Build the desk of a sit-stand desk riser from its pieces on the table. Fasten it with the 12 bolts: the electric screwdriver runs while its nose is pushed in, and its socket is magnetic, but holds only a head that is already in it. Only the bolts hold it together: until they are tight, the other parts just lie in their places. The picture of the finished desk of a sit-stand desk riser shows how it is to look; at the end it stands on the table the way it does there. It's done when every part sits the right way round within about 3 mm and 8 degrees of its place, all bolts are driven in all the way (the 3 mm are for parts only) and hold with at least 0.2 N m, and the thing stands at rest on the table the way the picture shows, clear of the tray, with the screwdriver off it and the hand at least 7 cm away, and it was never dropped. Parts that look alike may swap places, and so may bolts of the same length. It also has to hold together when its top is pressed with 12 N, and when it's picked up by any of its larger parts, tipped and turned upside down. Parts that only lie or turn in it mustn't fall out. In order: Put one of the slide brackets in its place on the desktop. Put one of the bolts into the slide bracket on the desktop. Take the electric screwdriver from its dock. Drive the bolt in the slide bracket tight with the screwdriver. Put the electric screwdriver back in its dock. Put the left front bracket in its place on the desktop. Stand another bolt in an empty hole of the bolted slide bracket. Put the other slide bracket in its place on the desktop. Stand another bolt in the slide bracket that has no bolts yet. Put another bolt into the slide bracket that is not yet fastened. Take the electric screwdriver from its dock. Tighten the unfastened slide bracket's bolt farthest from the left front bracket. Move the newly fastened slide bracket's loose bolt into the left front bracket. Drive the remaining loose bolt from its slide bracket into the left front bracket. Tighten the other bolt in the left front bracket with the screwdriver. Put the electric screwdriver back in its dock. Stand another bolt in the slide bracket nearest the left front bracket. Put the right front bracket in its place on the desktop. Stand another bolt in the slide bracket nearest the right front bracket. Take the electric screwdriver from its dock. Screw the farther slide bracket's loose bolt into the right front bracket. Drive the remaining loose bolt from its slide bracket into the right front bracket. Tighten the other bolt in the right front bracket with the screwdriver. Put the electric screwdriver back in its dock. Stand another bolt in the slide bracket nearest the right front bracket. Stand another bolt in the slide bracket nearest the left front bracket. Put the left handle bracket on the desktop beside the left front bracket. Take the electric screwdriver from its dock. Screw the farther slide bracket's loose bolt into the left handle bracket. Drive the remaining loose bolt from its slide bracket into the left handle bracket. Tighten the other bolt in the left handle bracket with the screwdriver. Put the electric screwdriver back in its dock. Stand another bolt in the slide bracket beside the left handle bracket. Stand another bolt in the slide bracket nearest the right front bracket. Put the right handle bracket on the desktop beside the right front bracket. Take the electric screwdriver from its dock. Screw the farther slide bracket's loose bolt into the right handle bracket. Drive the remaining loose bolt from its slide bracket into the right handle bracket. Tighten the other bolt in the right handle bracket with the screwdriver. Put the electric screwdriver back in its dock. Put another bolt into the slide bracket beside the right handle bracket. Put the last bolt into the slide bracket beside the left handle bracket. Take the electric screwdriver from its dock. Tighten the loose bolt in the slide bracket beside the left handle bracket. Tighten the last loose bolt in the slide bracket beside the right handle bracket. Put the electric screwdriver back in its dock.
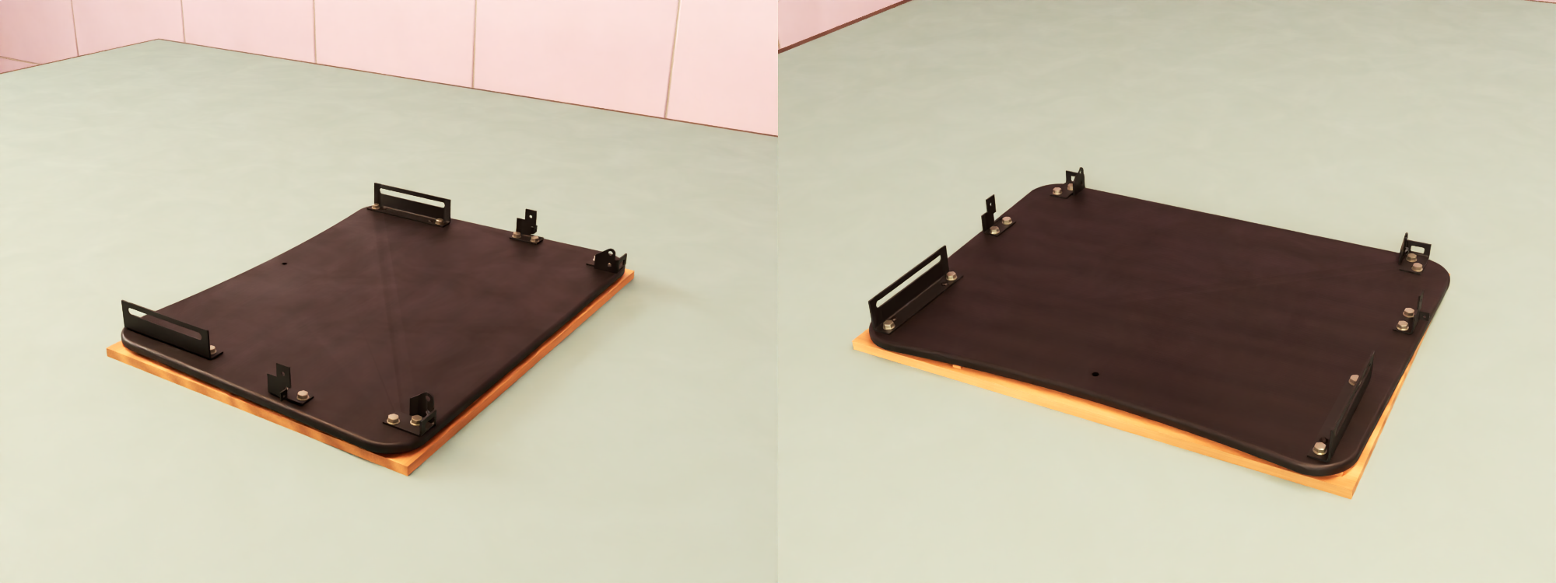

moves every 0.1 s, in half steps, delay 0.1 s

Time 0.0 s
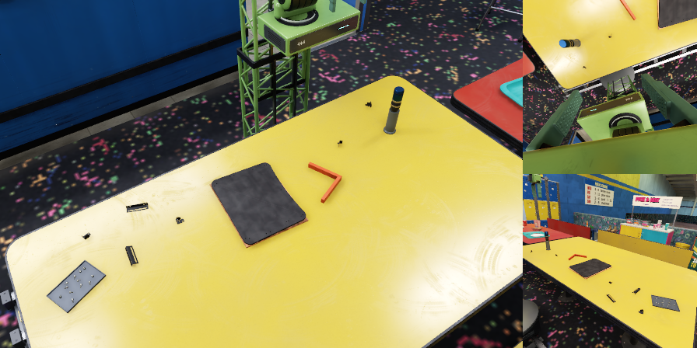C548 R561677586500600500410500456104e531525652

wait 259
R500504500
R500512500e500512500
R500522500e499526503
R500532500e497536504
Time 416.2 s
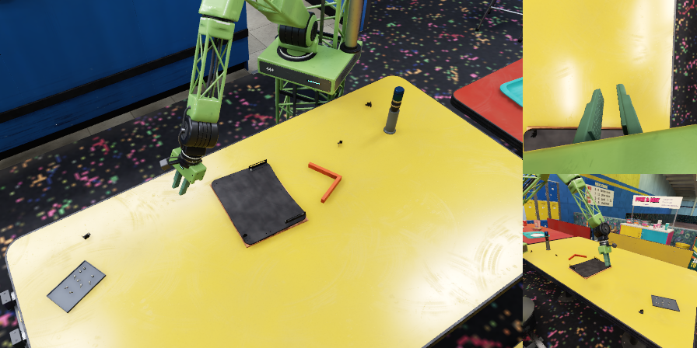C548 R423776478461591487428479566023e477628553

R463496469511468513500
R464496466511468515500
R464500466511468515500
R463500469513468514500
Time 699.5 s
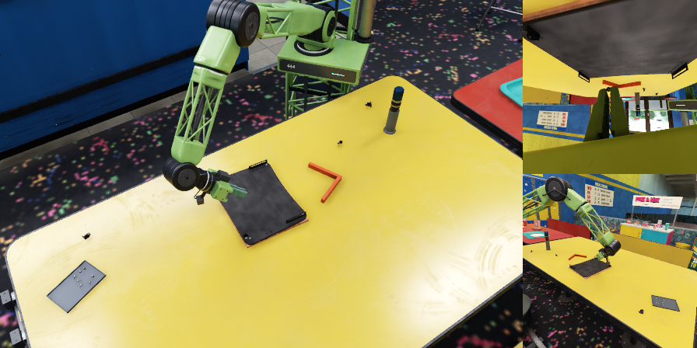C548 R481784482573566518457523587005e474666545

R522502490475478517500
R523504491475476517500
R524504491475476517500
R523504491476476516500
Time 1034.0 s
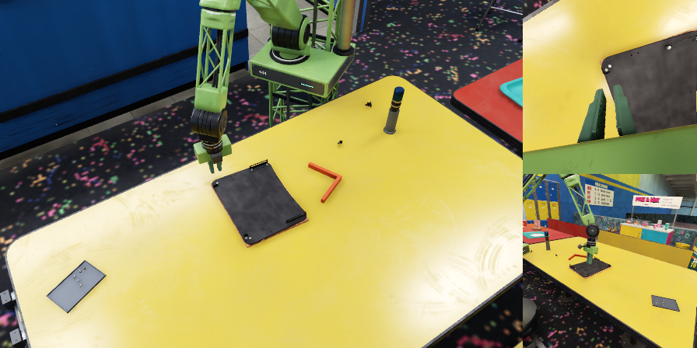C548 R451781504498600508592498539015e476620554

R428484437480518485500
R425488436478516486500
R422490435476516487503
R422494433474514488500
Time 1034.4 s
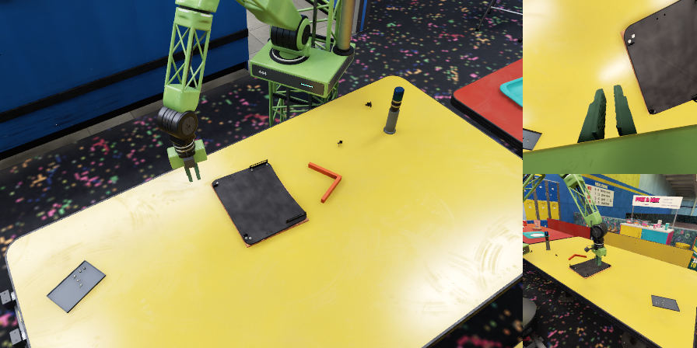C548 R435778490509599493596493528015e464623557

R422498433474514488505
R421500432472514489500
R421502432473512491500
R422506433472512491500
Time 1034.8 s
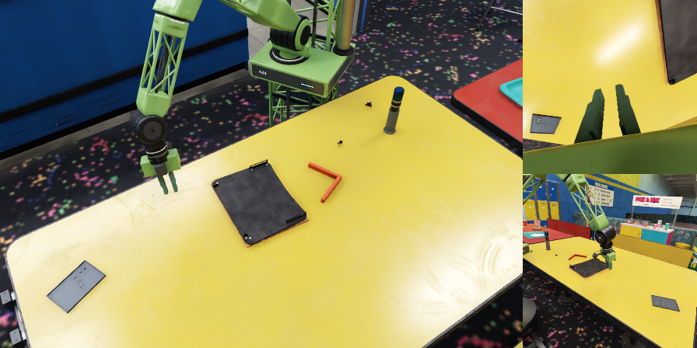C548 R418777476516595474598489519020e451630557

R424508434472512493504
R424510434473512495500
R424512434471510496500
R425516436471510496500
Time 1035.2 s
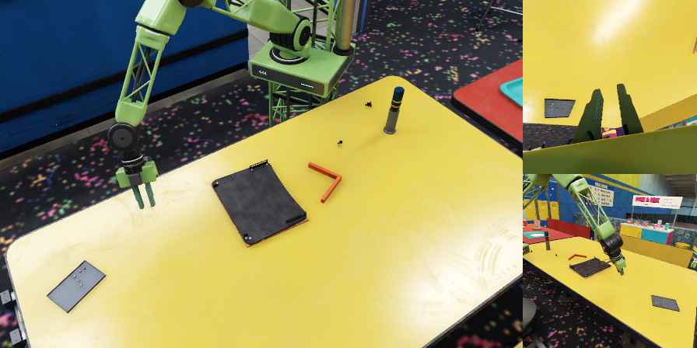C548 R401779462517587455598488513024e439639555

R426520438472512498500
R427524435473512500500
R423524437472512502505
R423526437473512504500
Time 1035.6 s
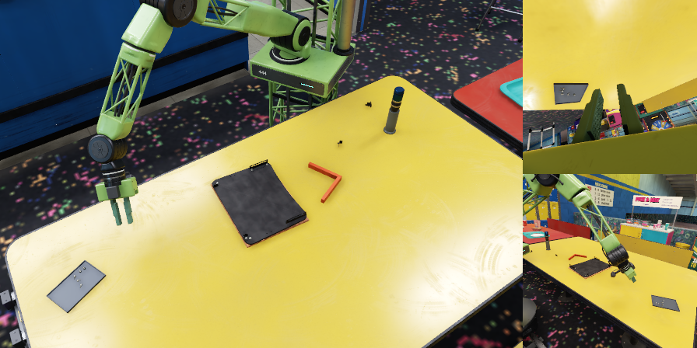C548 R384783448514577437599488507025e429652552

R427526435473512504496
R427530435474512506500
R424534439475512508500
R425536441475512508500
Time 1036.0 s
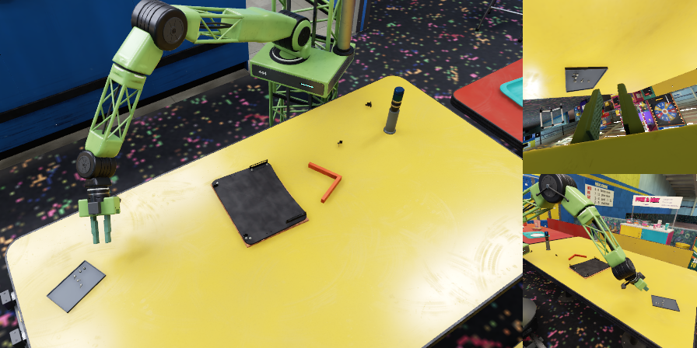C548 R368789435505564423600493501026e420668548

R426540442476514509500
R435538447477512509500
R444532453482510509500
R459526464486508507500
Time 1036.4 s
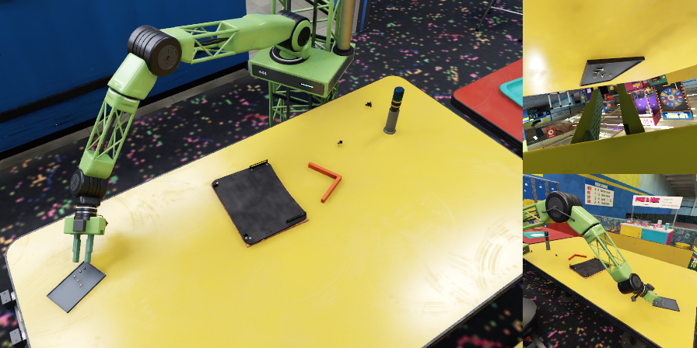C548 R353797423495551414600498493026e413687543

R475520476489506505500
R489512487495504503500
R497504495
hold
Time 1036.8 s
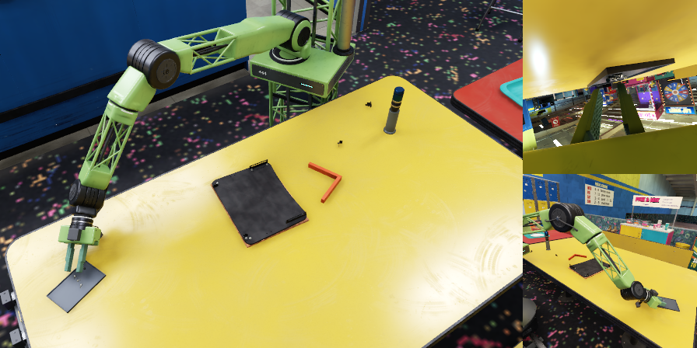C548 R348801419491546412599500490026e411697541

hold
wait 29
R500500500500500500484
R499504498
R498506496500502500500
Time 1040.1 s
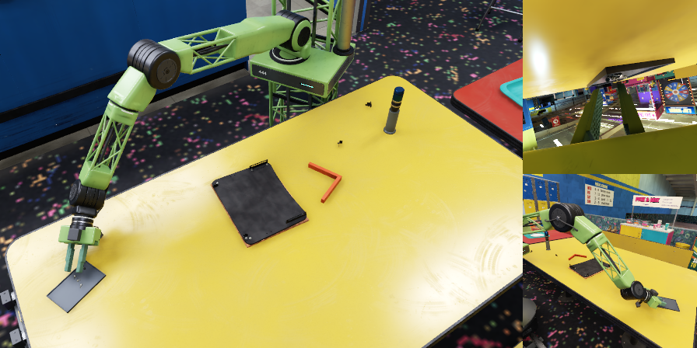C548 R348801419491546412599500489026e411697541

R500508496
R501506497
R498508496
R498508496
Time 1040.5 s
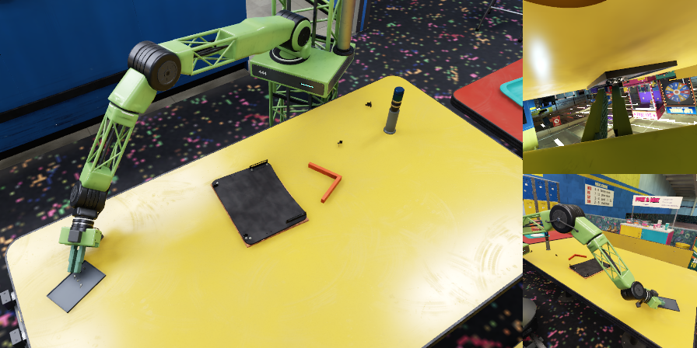C548 R348802418490546412599500489009e411698540

R500508496
R500506496
R501506497
hold
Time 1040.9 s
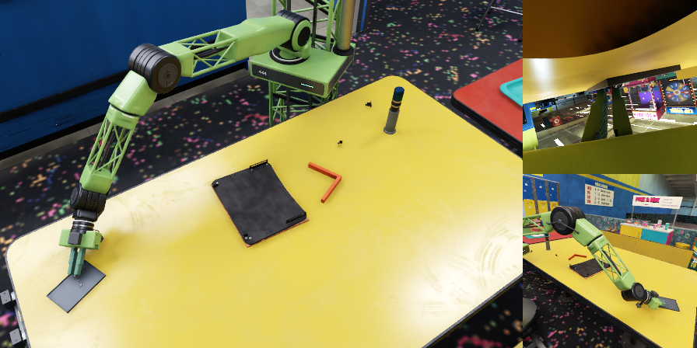C548 R347803417490546412599500489009e411700540

R501502497
hold
R499504498
R499504498
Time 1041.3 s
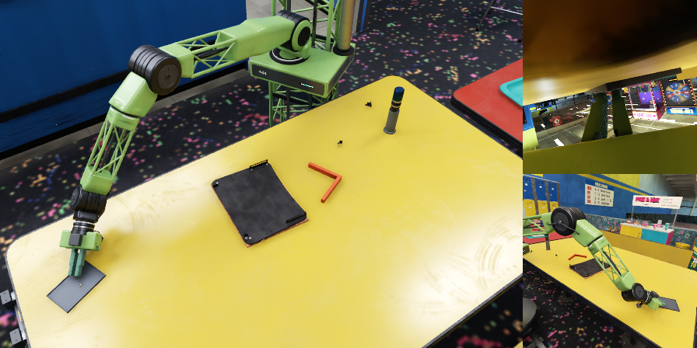C548 R348804417490546412599500489009e411701539

R501504497
R500500500
hold
hold
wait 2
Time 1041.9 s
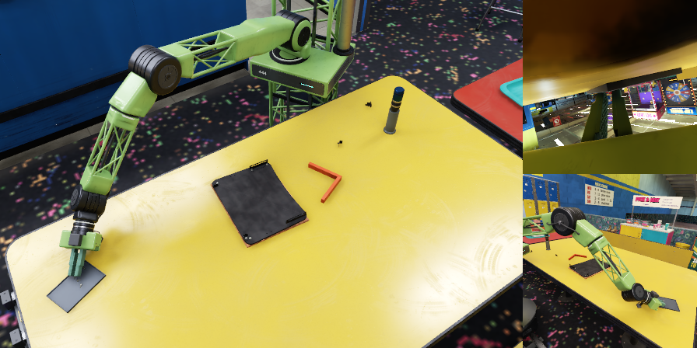C548 R348804417490546412599500489009e411701539

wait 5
R502500499500502500491
hold
hold
hold
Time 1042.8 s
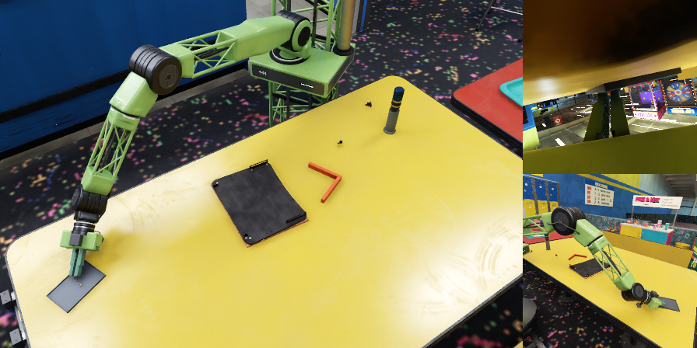C548 R348804417489546412599500488005e412701539

hold
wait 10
R497490499
R497478499
R498460501
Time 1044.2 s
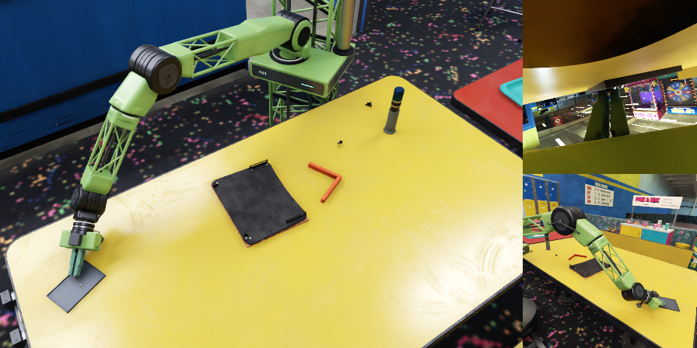C548 R347803416489546412599500488005e412700539

R501448502
R501444502
R500446500
R500460500
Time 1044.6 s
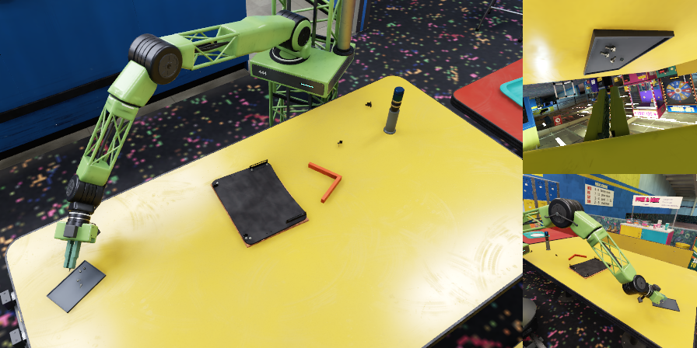C548 R347792417489546412599500488005e413693541

R500470500
R500484500
R500494500
hold
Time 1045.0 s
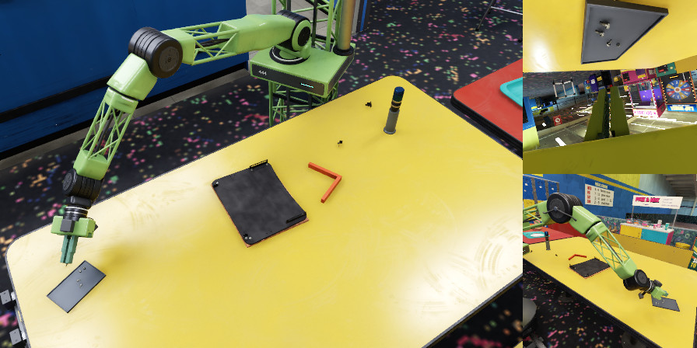C548 R347786417489546412599500488005e414688542

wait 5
B496502503
B485508513
B472516525
B464521533
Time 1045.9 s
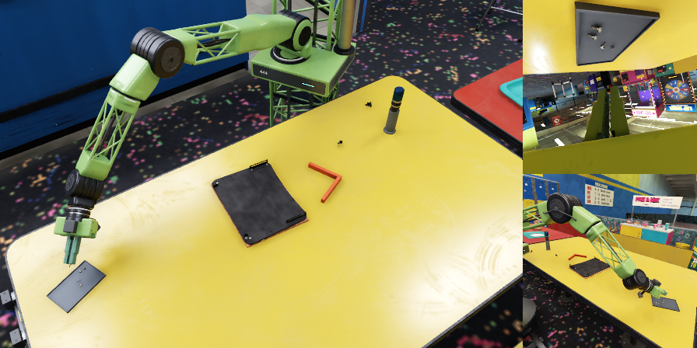C548 R353787416491546412599500489005e418688542

B465521532
B475517524
B489508511
hold
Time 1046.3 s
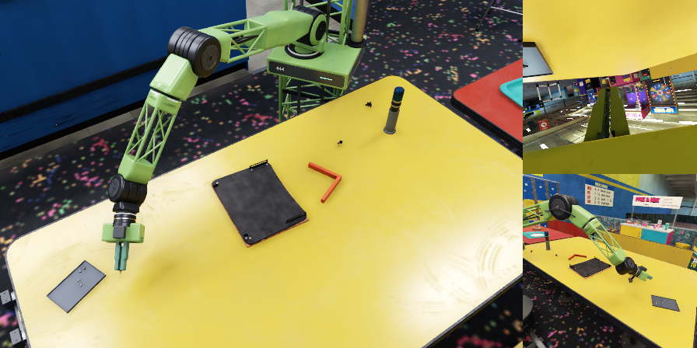C548 R392786410498546411600501498005e445688541

hold
R502500499500498500500
hold
hold
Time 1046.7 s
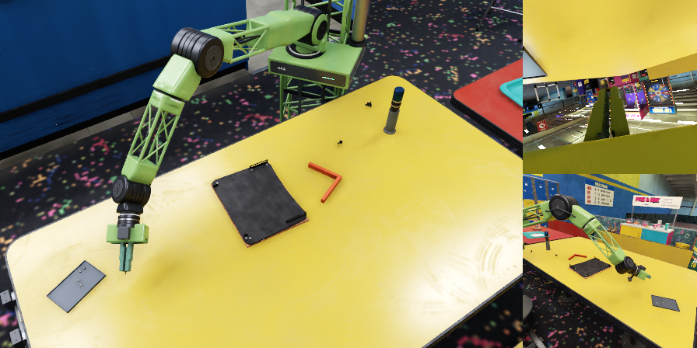C548 R393786409499546411600500499005e446688541

hold
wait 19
R505498502502498504500
R512494506503494507500
R523490511506488513500
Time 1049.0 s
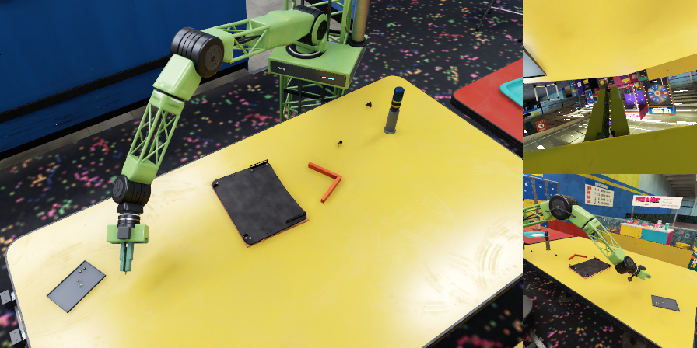C548 R393786410499546411600501500005e446687541

R533490518509482518500
R542490522509480524500
R545492525510478526500
R547494524510476526500
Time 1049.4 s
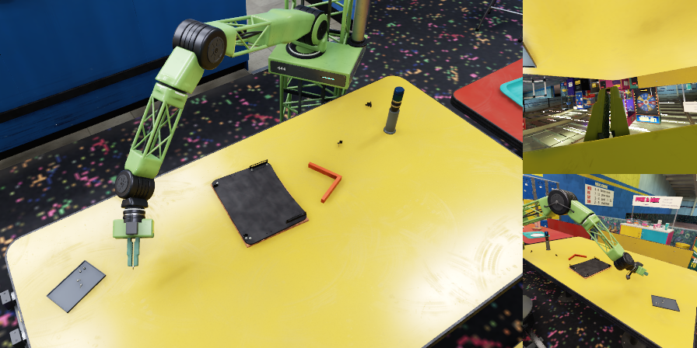C548 R400784413503551414598515511005e449681542

R546492522510474526500
R545494520510474526500
R546494522509474524500
R546498522509474524500
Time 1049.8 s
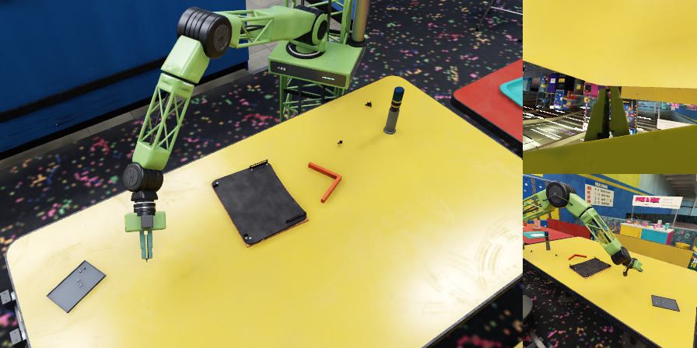C548 R410783418507558419590532531005e453672544

R546496522509474524500
R544496523509474524500
R544496523507472523500
R544498523507472523500
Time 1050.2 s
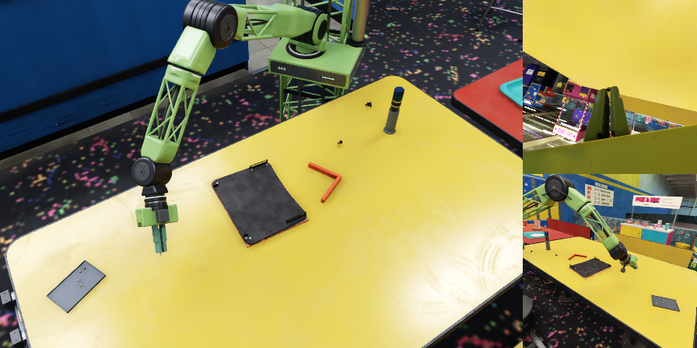C548 R420782423511565424575545549005e458665545

R544498523507472523500
R544500523507472523500
R544498523506472522500
R544498523506472522500
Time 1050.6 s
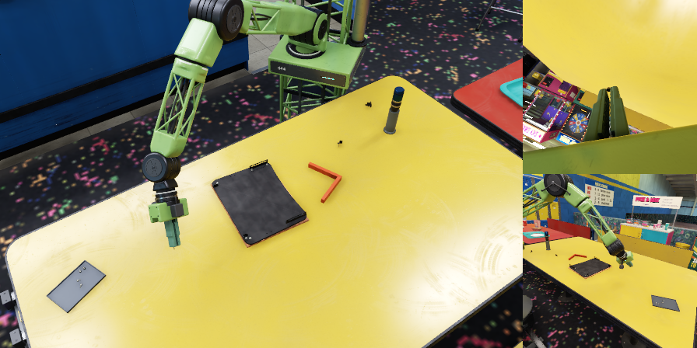C548 R430781428514570430553554565005e463659545

R543498521506470522500
R543500520506470522500
R543500520506470522500
R542502522506470522500
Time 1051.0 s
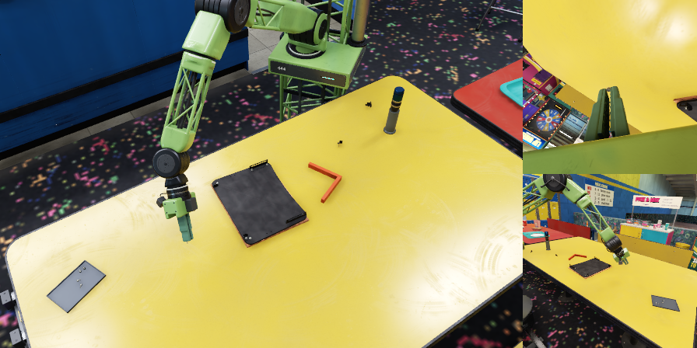C548 R439781432517575436529558576005e468654546

R542502522505470520500
R541500520505470520500
R543500521505470520500
R542502522505468520500
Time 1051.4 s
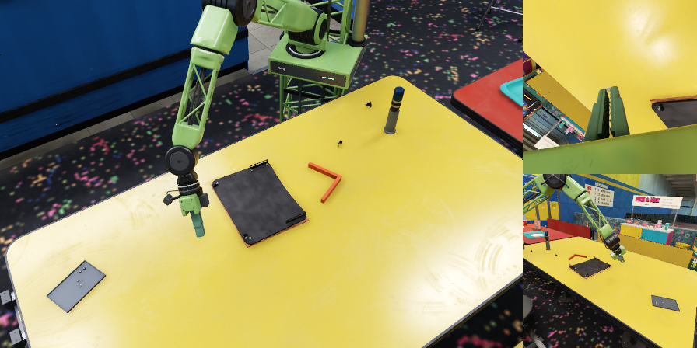C548 R448781437518580443501558582005e473650546

R541504520504468518500
R541504520504468518500
R542502522502468519500
R539504521502468519500
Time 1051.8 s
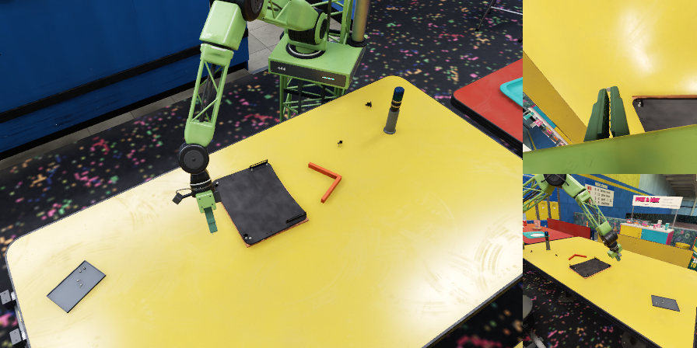C548 R457782442519584450474554580005e479646546

R539508521504468518500
R541508520504468518500
R541506520503468516500
R541506520503468516500
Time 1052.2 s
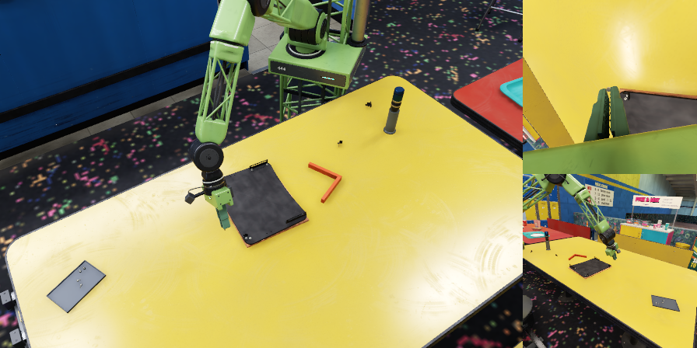C548 R466783446518588456448547572005e485643546

R541506520503466516500
R541506520503466516500
R539508521502468514500
R539510521504468513500
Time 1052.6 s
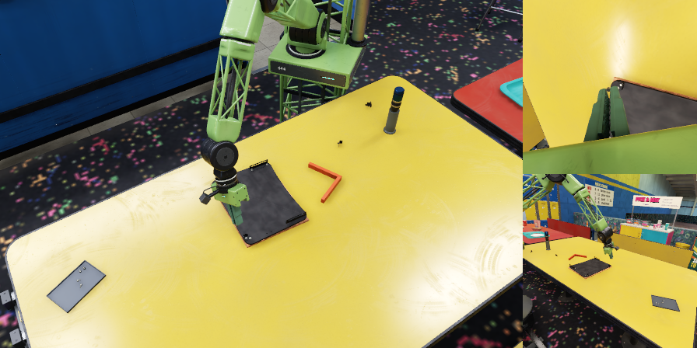C548 R475785451518591462426537556005e490641546

R539510521504466513500
R542510522502466514500
R542510522502466514500
R539508521502466514500
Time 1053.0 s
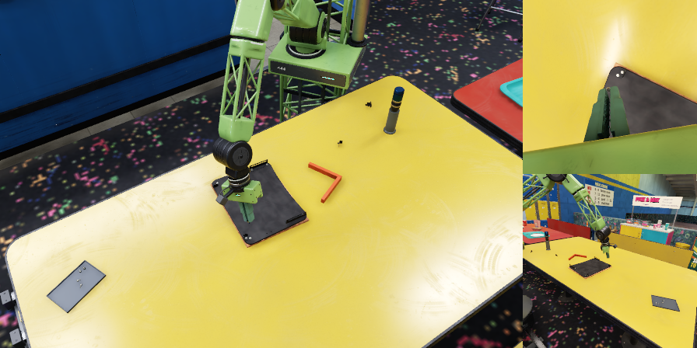C548 R483787455516594469411528537005e496639545

R536510520504466513500
R536510520503466512500
R535512519503466512500
R538512519503464512500
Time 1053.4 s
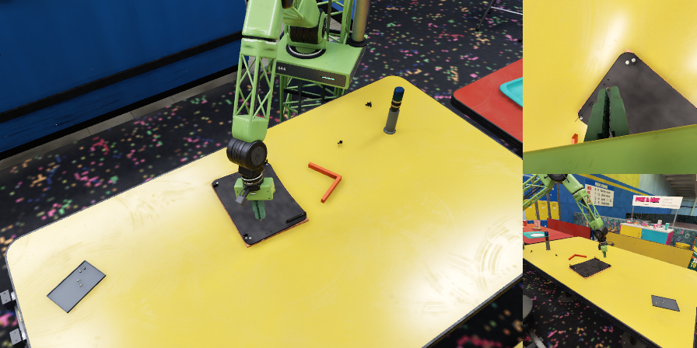C548 R492789460514596475402518513005e502638544

R540512519503464512500
R538512519503466512500
R538512519503466510500
R540512519503466510500
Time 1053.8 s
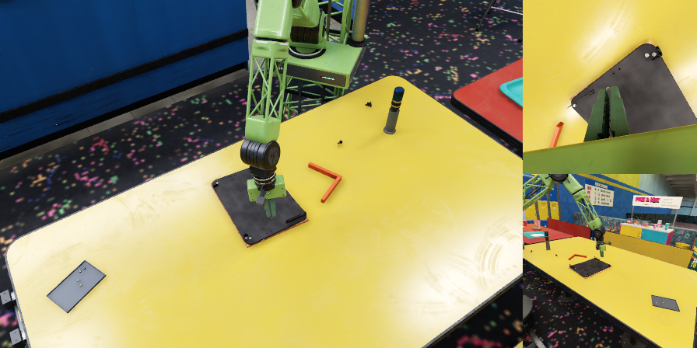C548 R500791464512597480401509487005e508637543

R536512520503466510500
R533512518503468510500
R527512516503472507500
R519514511503480505500
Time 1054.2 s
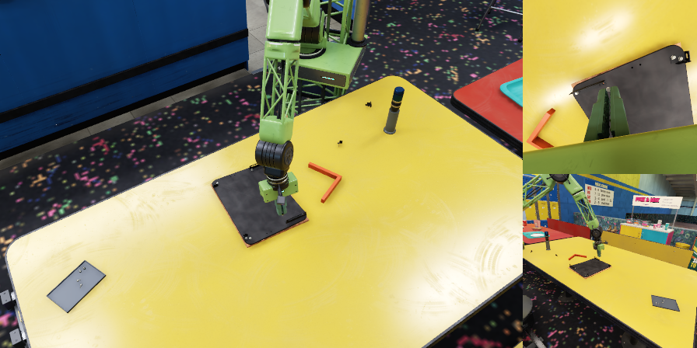C548 R508794468509598484407502462005e514637542

R512520506502488504500
R505516502501494502500
hold
R500500500
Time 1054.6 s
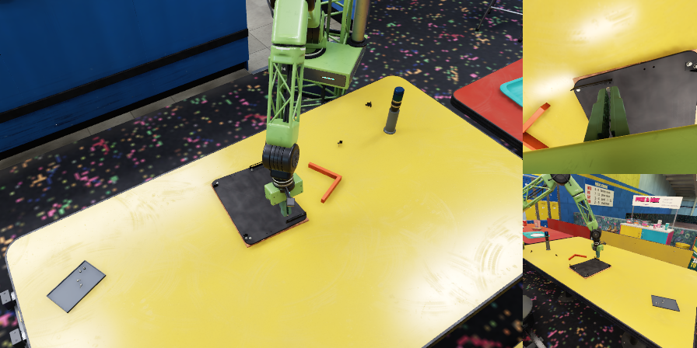C548 R510798469508599487412500452005e517639540

hold
hold
hold
hold
